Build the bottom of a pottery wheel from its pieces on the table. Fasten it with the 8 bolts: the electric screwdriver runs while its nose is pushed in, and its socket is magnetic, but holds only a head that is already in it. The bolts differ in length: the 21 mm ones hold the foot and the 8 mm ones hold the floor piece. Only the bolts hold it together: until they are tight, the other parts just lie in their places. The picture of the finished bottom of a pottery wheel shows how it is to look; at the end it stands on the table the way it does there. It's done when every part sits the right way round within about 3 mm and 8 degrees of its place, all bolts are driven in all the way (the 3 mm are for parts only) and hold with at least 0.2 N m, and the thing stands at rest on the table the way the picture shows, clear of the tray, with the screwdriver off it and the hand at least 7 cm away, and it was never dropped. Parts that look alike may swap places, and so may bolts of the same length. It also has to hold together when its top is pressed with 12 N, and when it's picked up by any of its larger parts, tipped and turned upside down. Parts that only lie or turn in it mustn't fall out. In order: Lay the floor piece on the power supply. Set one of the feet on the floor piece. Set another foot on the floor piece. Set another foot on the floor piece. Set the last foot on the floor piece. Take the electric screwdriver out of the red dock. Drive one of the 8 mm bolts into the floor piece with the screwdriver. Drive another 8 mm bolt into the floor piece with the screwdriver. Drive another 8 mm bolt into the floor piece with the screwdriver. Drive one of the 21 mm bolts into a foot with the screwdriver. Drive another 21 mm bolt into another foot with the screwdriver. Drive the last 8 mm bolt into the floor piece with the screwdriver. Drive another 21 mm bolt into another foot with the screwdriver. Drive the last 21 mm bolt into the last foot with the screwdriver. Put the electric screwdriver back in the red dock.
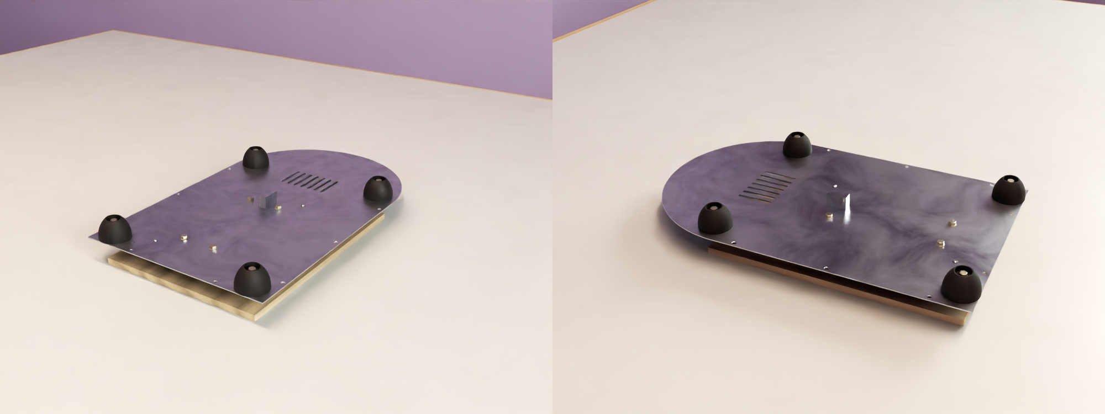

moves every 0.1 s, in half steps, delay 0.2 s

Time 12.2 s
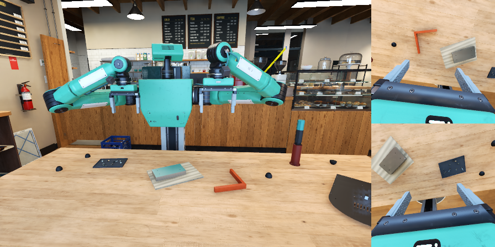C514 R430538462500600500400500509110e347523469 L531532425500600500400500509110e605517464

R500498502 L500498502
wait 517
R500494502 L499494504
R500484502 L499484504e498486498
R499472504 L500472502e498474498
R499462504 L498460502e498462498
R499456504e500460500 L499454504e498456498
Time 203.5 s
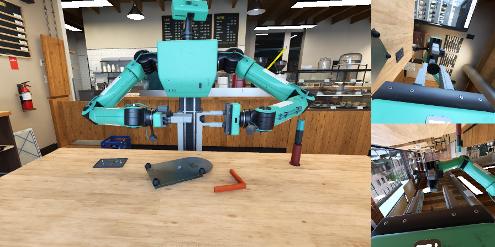C514 R507534412600501491509501600046e384541480 L515535411400500509500400500027e639526468

R535496497
R527496497
R522498500
R518498502
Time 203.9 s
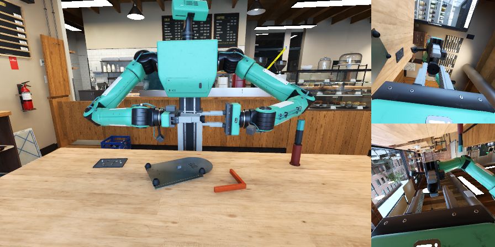C514 R514534411600501491509500600046e388542476 L515535411400500509500400500027e639526468

R512500502
R506500501
hold
R500498502
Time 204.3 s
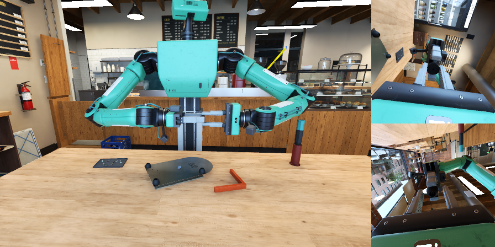C514 R518534411600501491509500600046e391542474 L515535411400500509500400500027e639526468

R500498502500500500469
hold
hold
hold
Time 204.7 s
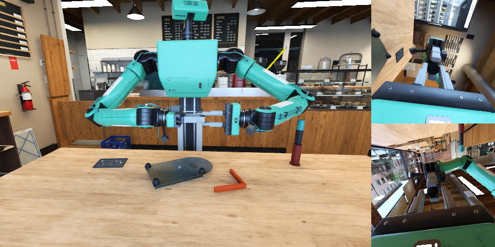C514 R518534411600501491509500600030e391542474 L515535411400500510500400500027e639526468

L500498502
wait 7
L500498502500498500519
hold
hold
hold
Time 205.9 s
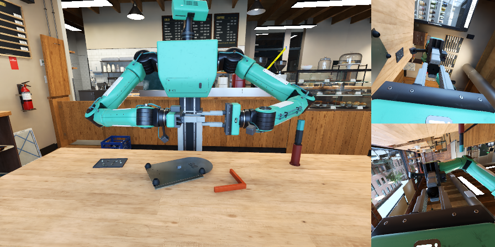C514 R518534411600501491509500600027e391542474 L515535411400500509500400500035e639526468

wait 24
R495498503 L504498503
R491498504e493496503 L512498502e498510510
R481498504 L527498499e502514519
R473498505 L541498500500500500505e507512528
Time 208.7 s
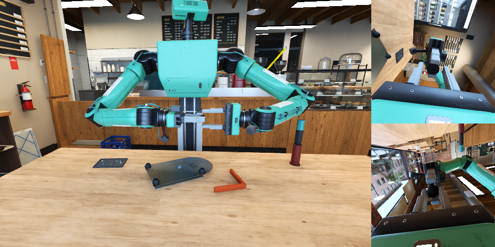C514 R518534411600501491509500600027e390542474 L516535411400500509500400500046e639527470

R462500508 L562500507493502494500e519502537
R456504514 L577502514484502487500
R465524530507500516500 L588508528472502476497
R478544547515500536500 L594508542462504468500
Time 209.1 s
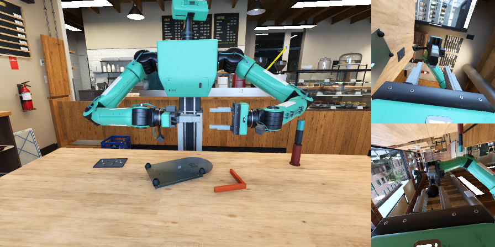C514 R513534411600501491509500600027e387541477 L524535411400502509499400502051e642528475

R488560557521502549500 L598510549456508465500
R493568562522504553500 L600510551457512463500
R495566562522506551500 L596508548459514463500
R496562560520506551500 L595508546461516463500
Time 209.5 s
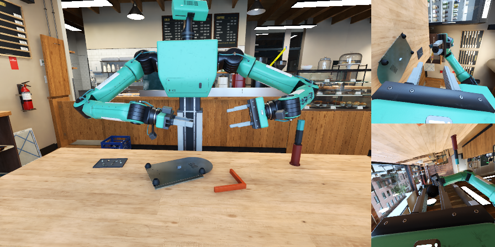C514 R508545421596527491511492599027e374522471 L546537420404528508476408530048e658507489

R493564562520508551500 L595508546461520463500
R495566566520510553500e531478457 L598506549461522461500
R494566568520514553500 L598506549463526462500
R493562566517514555500 L600506549465528460500
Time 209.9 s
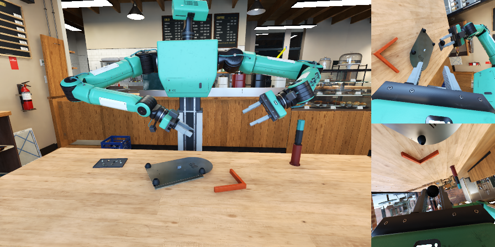C514 R507556432582556493519484597027e374508462 L564539428414551508461426555048e664489497

R490564567515516554500 L603508547467530461500e495382544
R493562566514516554500e575522452 L605506548469532461500
R493562566514516554500 L605504548473534460500
R491558565512516553500 L602504549475534460500
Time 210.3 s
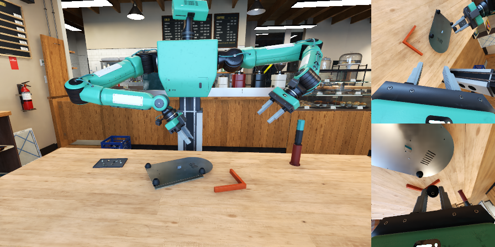C514 R506570446555583495535483592027e384512455 L585540437433574506457456579048e666461507

R487562565509518555500 L600504549477536461500
R486562560507518557500 L603502547480538459500
R490558547506514542500e588532479 L605502546482540458500
R498546530504506521500 L607500546486540458500
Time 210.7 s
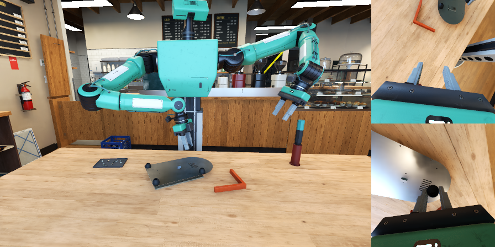C514 R504583459519598498551492585027e402518446 L607542447458591504470482594048e661440516

R499536514 L597498544490536461500
R498528508 L583498542493532466500
R499520506 L563500531497526475500
R501512504 L545498521499518484500
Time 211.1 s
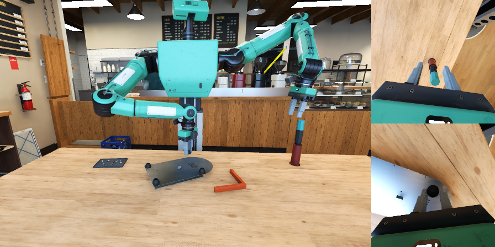C514 R503594465499600500557500582027e414524444 L629542456486599501495498600048e654427524

L525498509500508490500
L507498506499502496500
hold
R498500502
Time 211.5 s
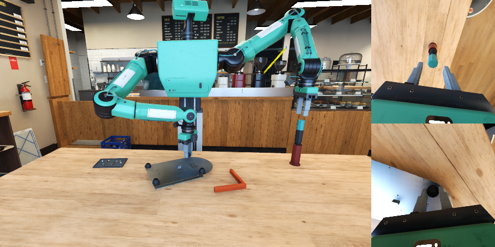C514 R504597466500600500557500582027e415526445 L640542460500600501509499600048e651422526

hold
hold
hold
hold
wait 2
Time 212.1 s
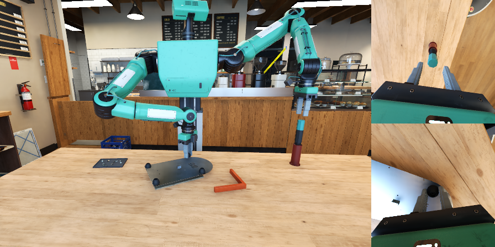C514 R504597466500600500557500582027e414526445 L640542461500600500509500600048e651422526

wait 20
R498506500
R498514498
R500516498
R500512500
hold
R498500502498500500515
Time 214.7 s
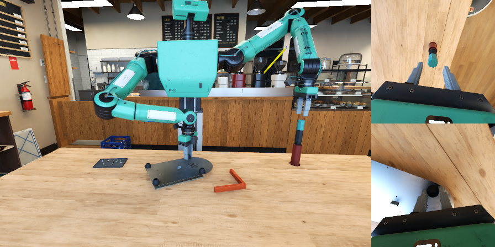C514 R504600465500600500557500582027e415527446 L640542461500600500509500600048e651422526

hold
hold
hold
hold
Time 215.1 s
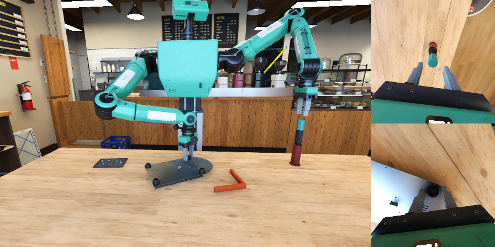C514 R504600465500600499557501582042e415527446 L640542461500600500509500600048e651422526

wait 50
L500500502
L500504502500504500500
L500514502500508500500
L500528502500512500500
L500542502500514500500
L500558500
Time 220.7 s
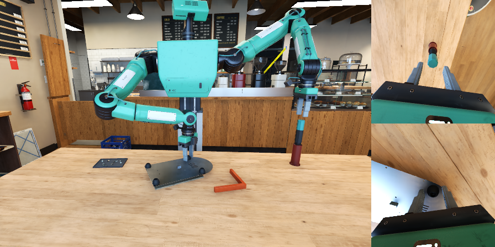C514 R504600465500600499557501582042e415527446 L640544461500600500512500599048e652423525

L500572502
L497574504
L497568505
L497548504
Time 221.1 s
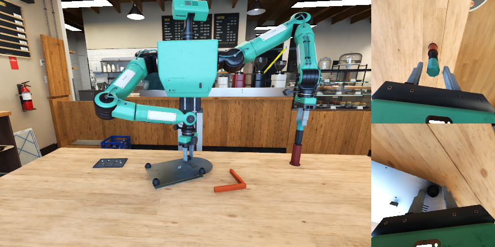C514 R504600465500600499557501582042e415527446 L640556460500600501518500598048e657430519

L498528502498502498500
L498514500
L498506502
L500502502
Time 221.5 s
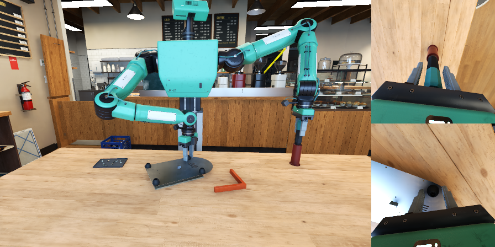C514 R504600465500600499557501582042e415527446 L640567460500600500518500598048e660439514

hold
hold
L498498502500500500460
L498496502500500500460
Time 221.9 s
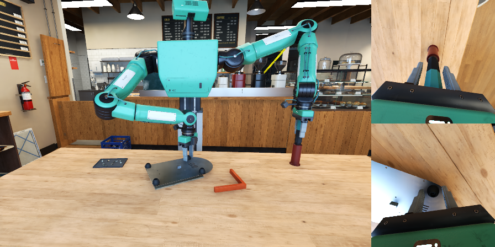C514 R504600465500600499557501582042e415527446 L640568460500600500519500598048e661440514

L498496502500500500460
hold
hold
hold
